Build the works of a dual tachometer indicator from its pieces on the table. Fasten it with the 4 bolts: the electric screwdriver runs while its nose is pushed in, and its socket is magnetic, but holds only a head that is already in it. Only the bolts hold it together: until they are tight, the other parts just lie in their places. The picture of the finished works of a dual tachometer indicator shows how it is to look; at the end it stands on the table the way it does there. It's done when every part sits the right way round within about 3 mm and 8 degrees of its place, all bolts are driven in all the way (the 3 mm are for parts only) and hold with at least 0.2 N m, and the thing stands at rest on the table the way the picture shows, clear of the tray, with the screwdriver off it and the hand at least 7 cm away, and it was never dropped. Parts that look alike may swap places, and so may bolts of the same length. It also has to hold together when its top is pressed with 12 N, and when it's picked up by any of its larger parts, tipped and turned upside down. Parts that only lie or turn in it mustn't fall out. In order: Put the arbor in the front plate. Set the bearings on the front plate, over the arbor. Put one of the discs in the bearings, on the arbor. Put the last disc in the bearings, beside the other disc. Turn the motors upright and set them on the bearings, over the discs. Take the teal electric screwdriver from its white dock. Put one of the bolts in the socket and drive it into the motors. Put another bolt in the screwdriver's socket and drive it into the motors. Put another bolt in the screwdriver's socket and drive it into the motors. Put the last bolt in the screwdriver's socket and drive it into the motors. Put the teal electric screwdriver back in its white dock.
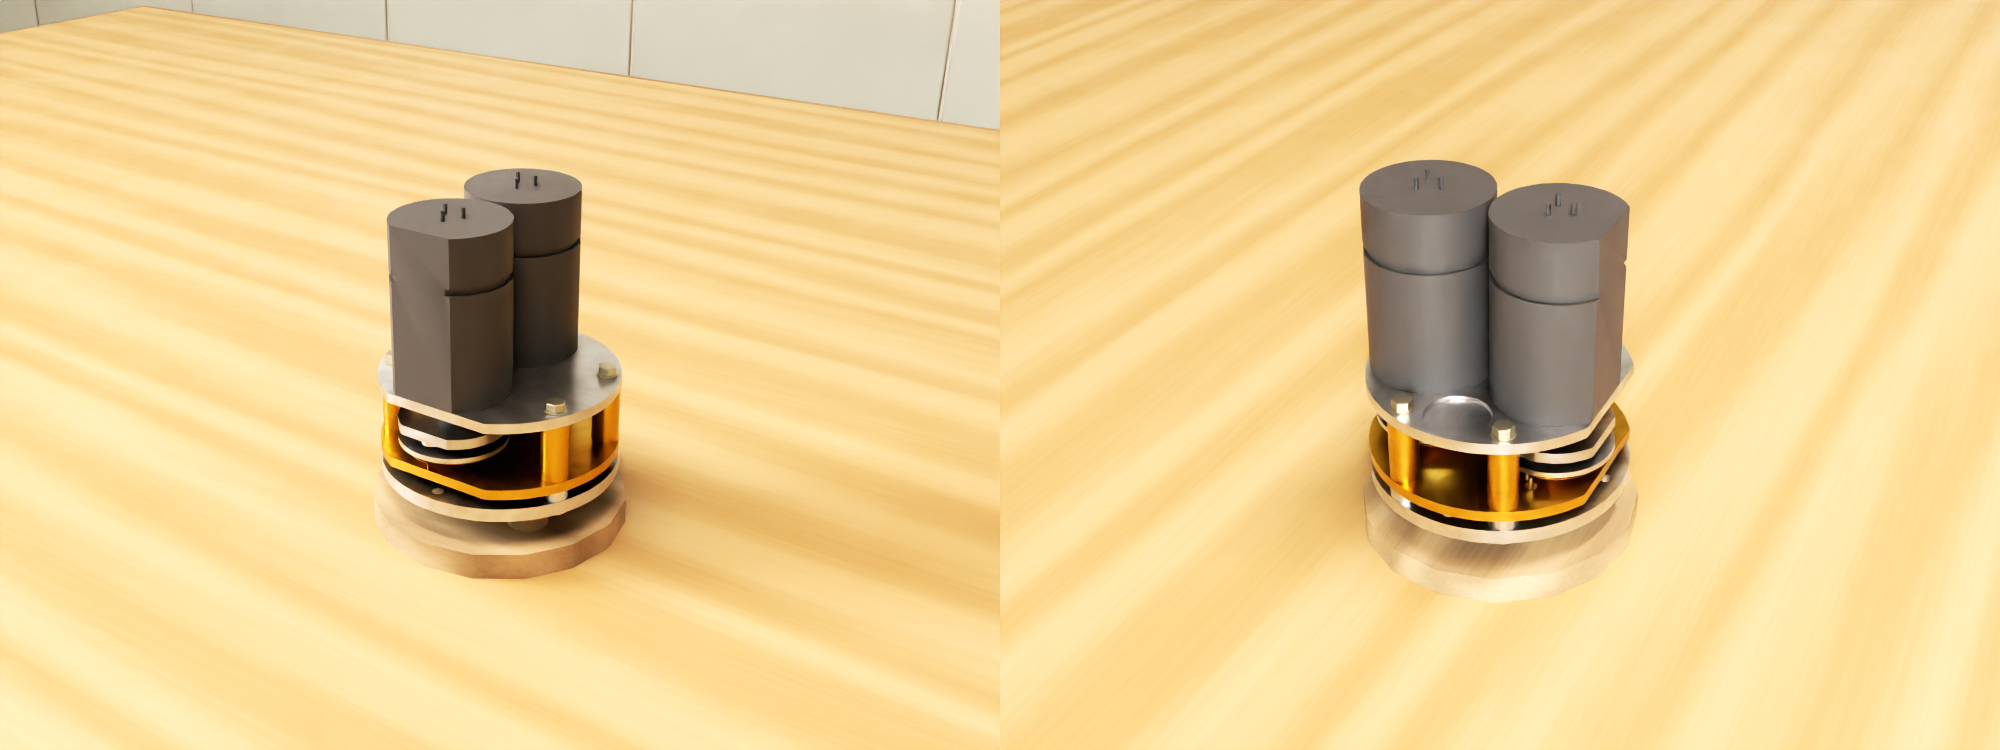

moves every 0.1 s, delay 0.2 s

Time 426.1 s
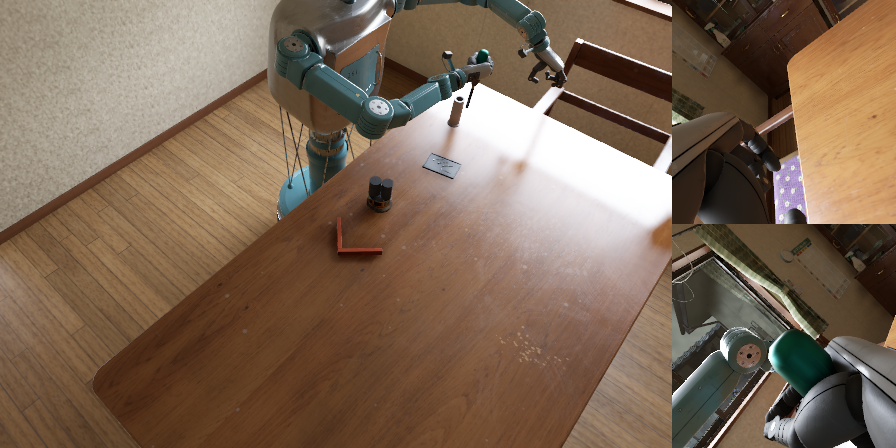C552 R621744615529499596596501471000t513538624i518544622m506543576e529740531 L682776616500600501407500536026t516482607i516425607m506456574e621728688

hold
hold
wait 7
R500500500500500500500
hold
hold
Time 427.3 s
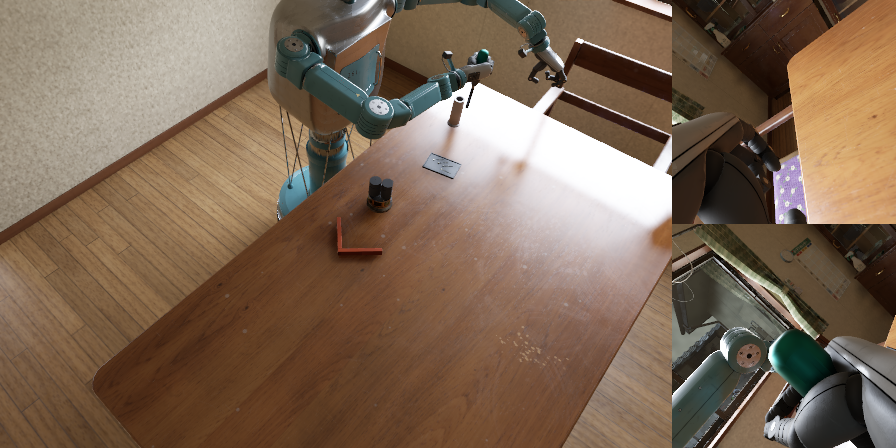C552 R621744615529499596596501471000t513538624i518544622m506543576e529741531 L682776617500600501407500536026t516482607i516425607m506456574e621728688

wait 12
R499499499 L499500499
R496497498 L495502497500502500500
R492495495500500499500 L489504493499504501500t500497500i500503500
R486492490501499497500 L481507488498506501500t501491500i501509500
R479490484501499496500 L474510482497508501500t501489499i501512500
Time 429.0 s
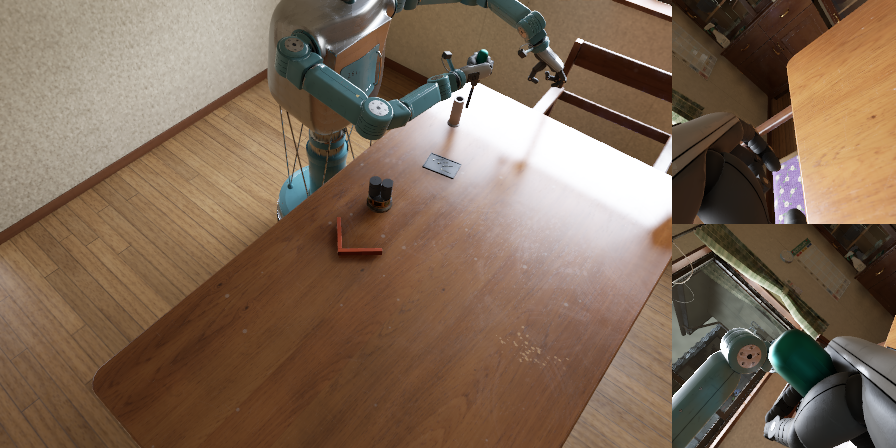C552 R620743614529498596596501471000t513538624i518544622m506543576e528740530 L681777616500600500407500538026t516482607i516425607m506456574e621728689

R473488479502498496500 L466513477497511502500i501512500
R470487476503498495500 L462514474496513503500t501495500i501505500
R468488474503498494500 L460515473496514503500t501496500i501505500
R466488473503498494500 L460516473496514503500t500495500
R465489473503498494500 L460516473497513504500t499502499i500503499e502505493
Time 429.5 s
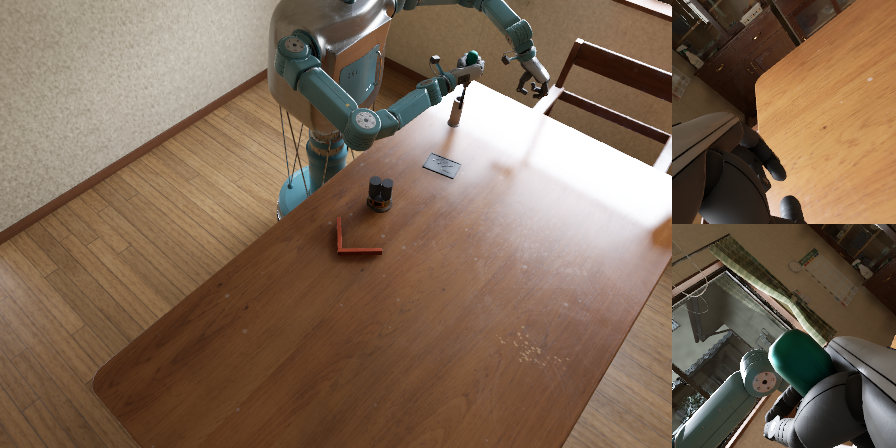C552 R608738604527492596596495472000t513538624i518544622m506543576e514747519 L665783605496600495416500554008t517470606i518438608m506456574e620732689

R465490473503498494500 L460516472497513504500t500496497i501510496m500500498
R465491473503498494500 L460516472497513504500t502490494i503514492m500500497
R465491473503497494500 L460517474497514504500t502487494i503514492m500500497
R465491473503497494500 L460516474496514504500t501491496i501506497m500500497
R465491472503498494500 L460516474496514504500t499503504i498491505m500500502
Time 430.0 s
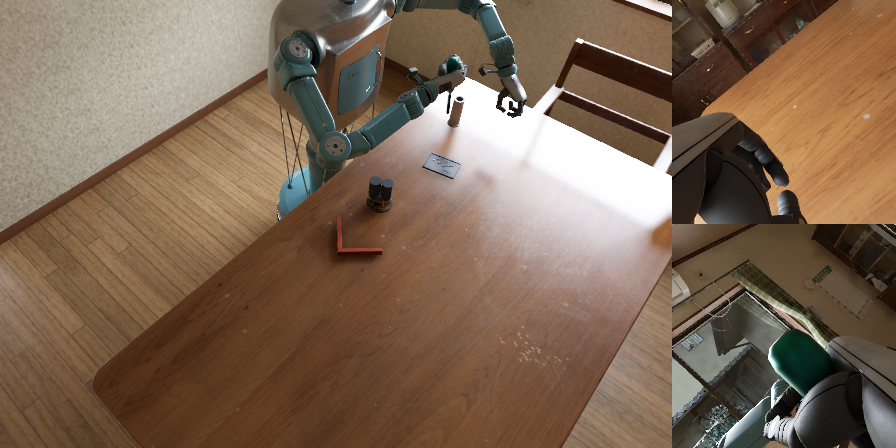C552 R590732590524484596596486474000t513538624i518544622m506543576e493762515 L644791590489599491431498572000t518462603i520450603m506456572e621736684

R465491473503498494500e463523511 L461516474497513503500t499504504
R465491474503498494500 L461516474497513503500m500500502
R466491475504497494500 L461518473497513504500m500500502
R466491475504497494500 L462518474497513505500e499512475
R466490474504498494500m500499496 L465516476498512504500
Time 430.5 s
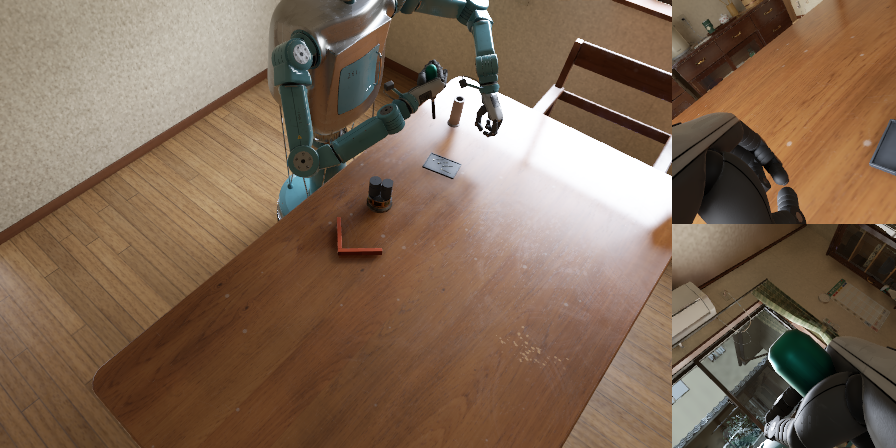C552 R571727576519477595594478476000t513538624i518544622m506543576e474774520 L623800576481598490451499587001t518465606i518441608m507456573e621743674

R465489473503498494500 L471512480498510503500
R465489473503497493500 L478509487499507502500
R466489474504497493500e481511515 L487505492499504501500
R466489475504498494500e486514519 L494502496
R467489475503498494500e492515521
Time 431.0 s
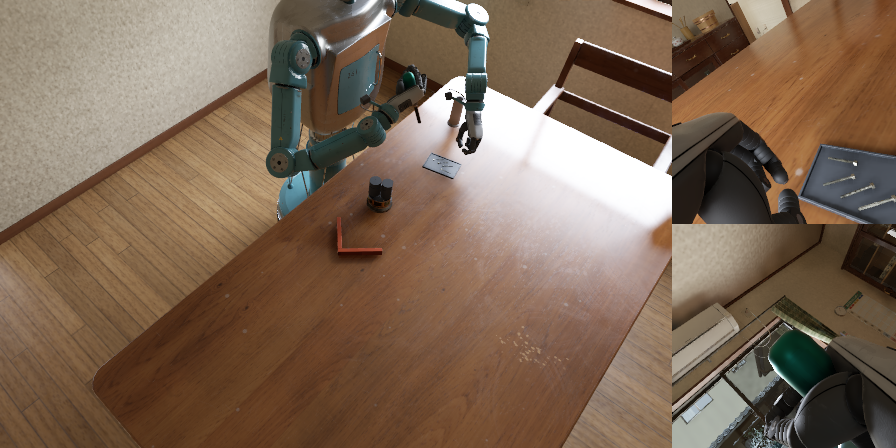C552 R555723564514470594593470477000t512538624i518544622m506542575e463778525 L608806566473596491466499594001t517465606i518441608m507457574e621747665

R471490477503498495500e496513519
R476492480503498495500e499510516
R482495486502498496500e502508512
R488497491
R494498495501499499500
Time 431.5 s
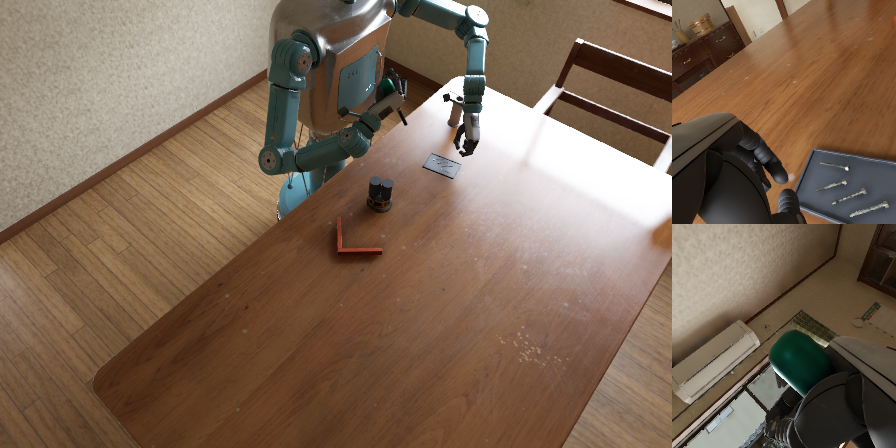C552 R539717551508463593590462477000t512538624i518544622m506542575e457785535 L607807565473596491467500595001t517465606i518441608m507457574e620748664

hold
hold
hold
hold
hold
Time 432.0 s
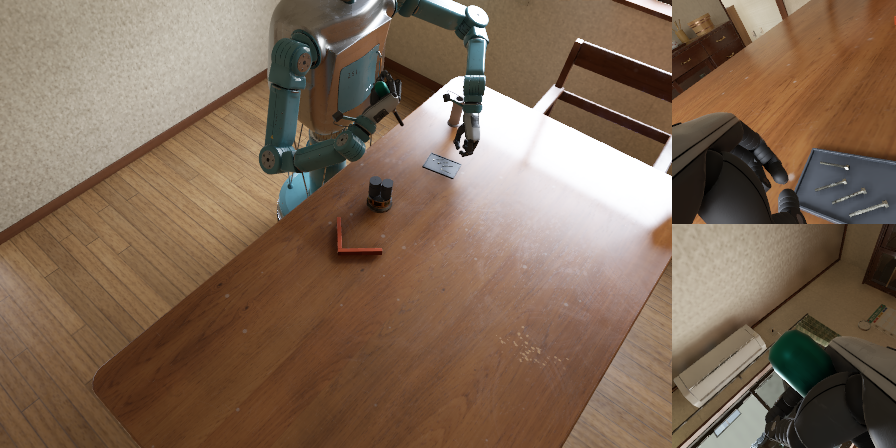C552 R536717549507462592590461478000t512538624i518544622m506542575e457785536 L607807565473596491467500594001t517465606i518441608m507457574e620748664

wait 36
B500501500
B501503500
B501504500
B502505500
B502506500
B502507500
B502508500
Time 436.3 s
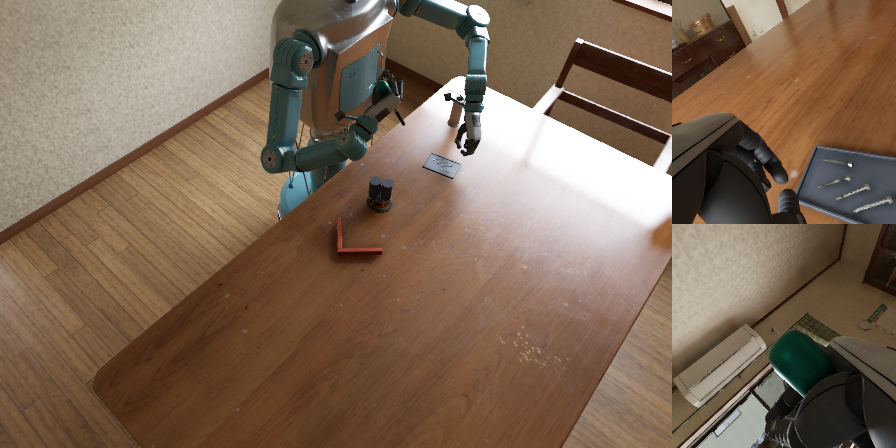C552 R538717550507462592589461478000t512538624i518544622m506542575e459785537 L608807566473596491467500594001t517465606i518441608m507457574e622748666

B502508500
B503509500
B503510500
B503510500
B503510500
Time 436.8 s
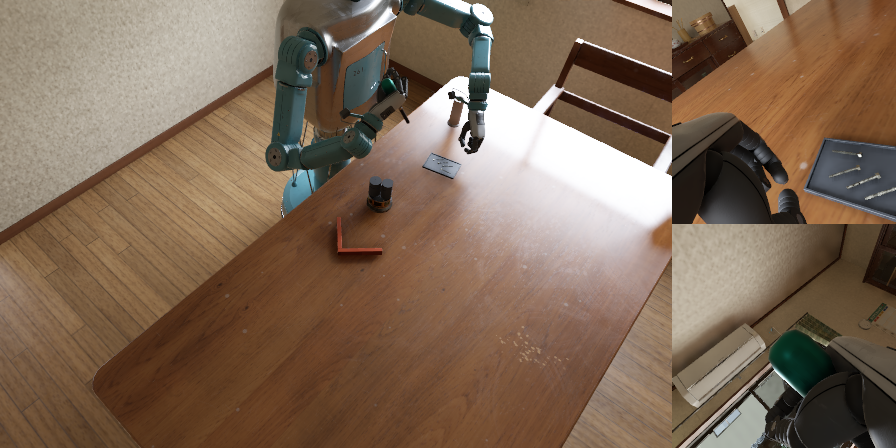C552 R542717552507462592589461478000t512538624i518544622m506542575e463785540 L612807569473596491467500595001t517465606i518441608m507457574e627748668

B503510500
B503510500
B503509500
B502509500
B502508500
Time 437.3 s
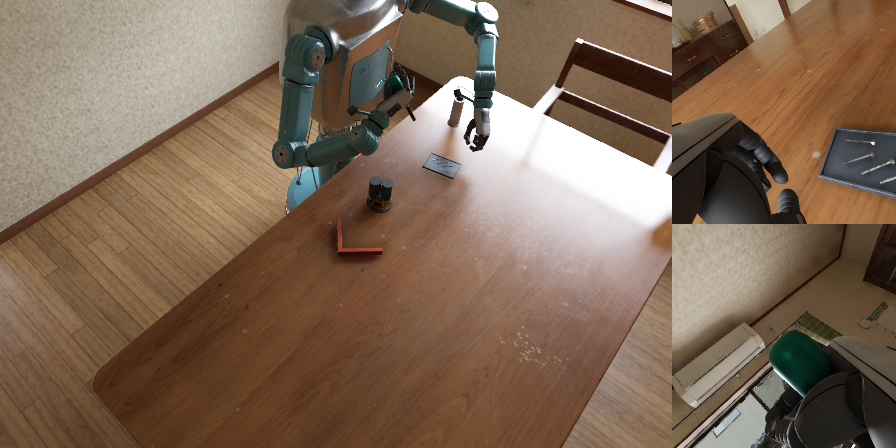C552 R547717556507462592590462478000t512538624i518544622m506542575e468785542 L617807572473596491467500594001t517465606i518441608m507457574e631748671

B502508499
B502507499
B502506500
B502504501
B501503500
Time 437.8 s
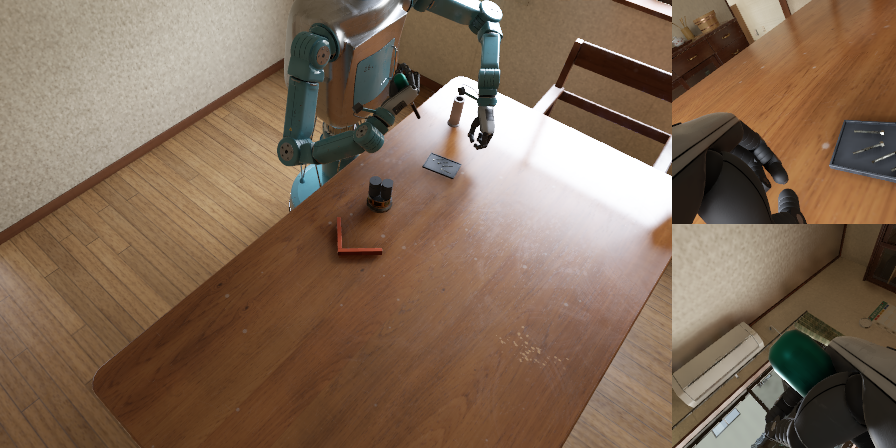C552 R550717558507462592589462477000t512538624i518544622m506542575e472785545 L621807574473596491467500595001t517465606i518441608m507457574e635748673

B500502500
hold
B500501500
B501502500
B501503500
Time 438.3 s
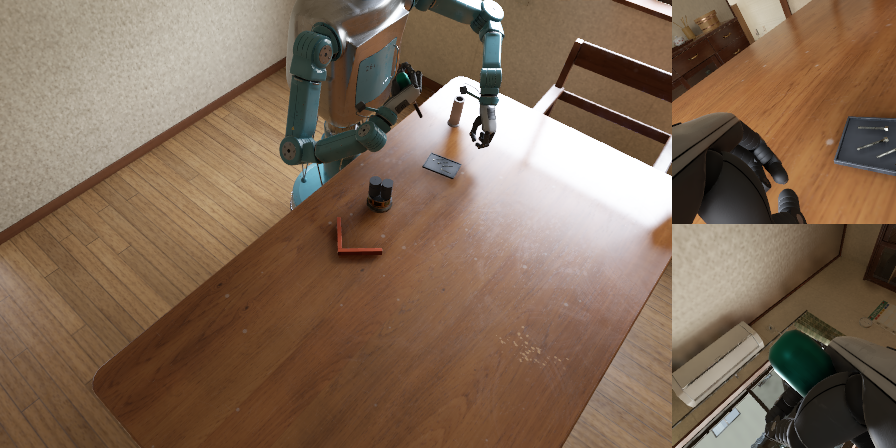C552 R551716559507462592589461478000t512538624i518544622m506542575e473785545 L622807575473596491467500595001t517465606i518441608m507457574e636748674

B501504500
B502505500
B502506500
B502507500
B502508500
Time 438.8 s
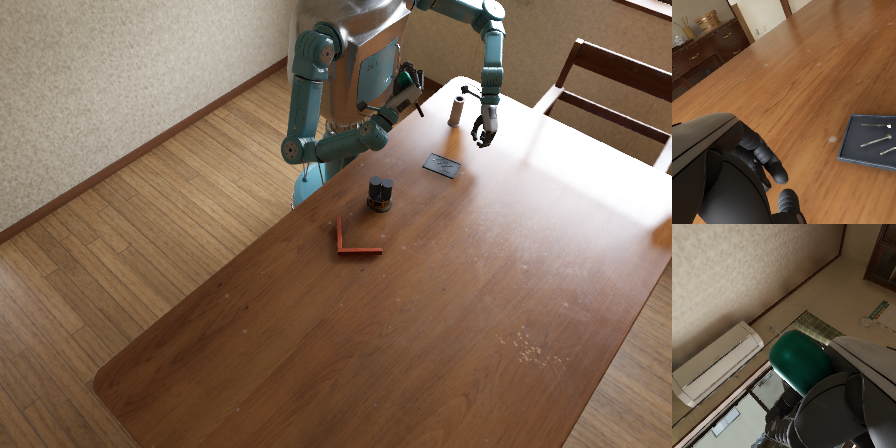C552 R553716560507462592589461477000t512538624i518544622m506542575e475785547 L624807576473596491467500595001t517465606i518441608m507457574e638748675

B502509500
B503509500
B503509500
B503510500
B503510499
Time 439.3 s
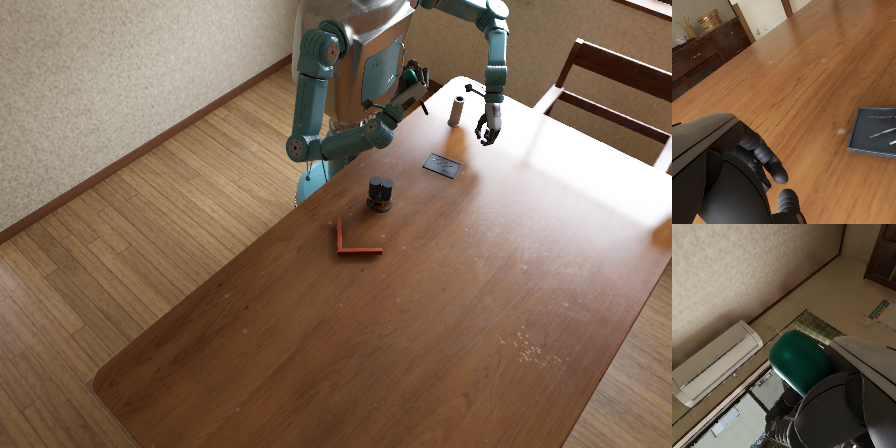C552 R557717562507462592589461477000t512538624i518544622m506542575e479785549 L628807579473596491467500595001t517465606i518441608m507457574e642748678

B503510499
B503510500
B503510500
B502509500
B502508500
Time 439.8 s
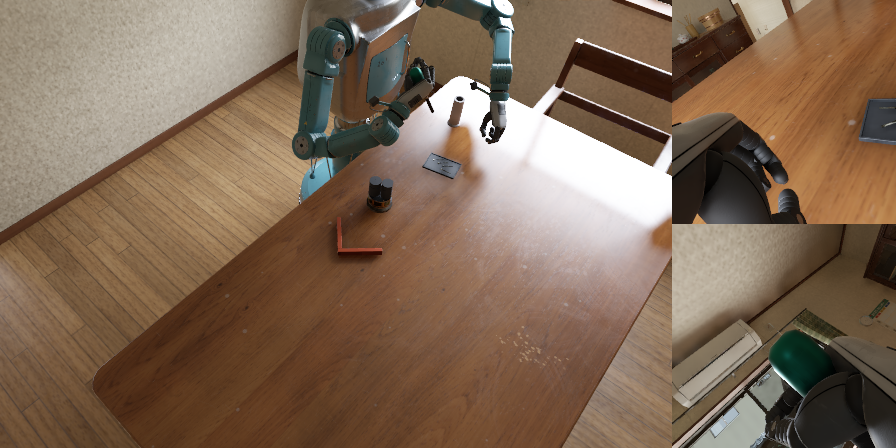C552 R562717565507462592589461477000t512538624i518544622m506542575e484785552 L633807582473596491467500595001t517465606i518441608m507457574e647748681

B502507500
B502506500
B502506500
B502505500
B501503500
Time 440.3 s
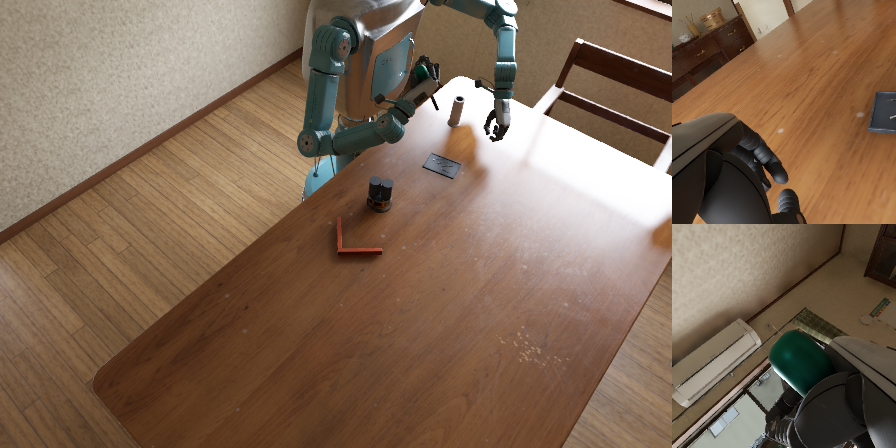C552 R566717568507462592589462477000t512538624i518544622m506542575e487785555 L636807584473596491467500595001t517465606i518441608m507457574e650748683

B500502500
hold
hold
B501501500
B501503500
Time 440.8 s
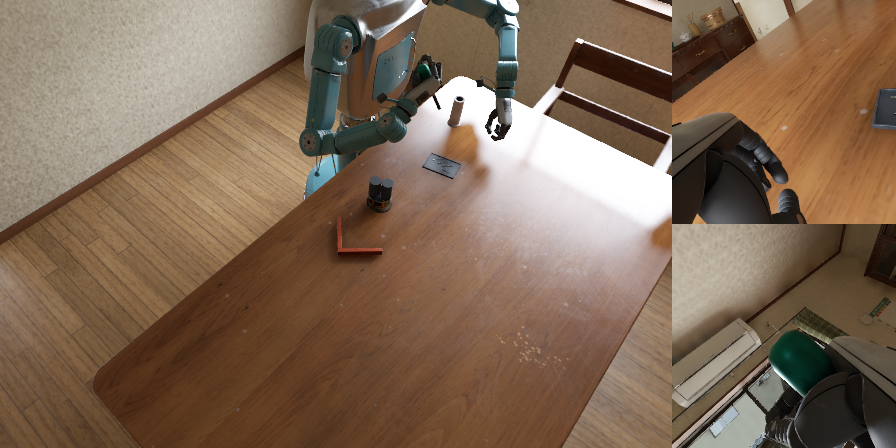C552 R567716569507462592589461477000t512538624i518544622m506542575e488785555 L637807585473596491468500595001t517465606i518441608m507457574e651748684

B501505500
B502506500
B502507500
B502507500
B502508500
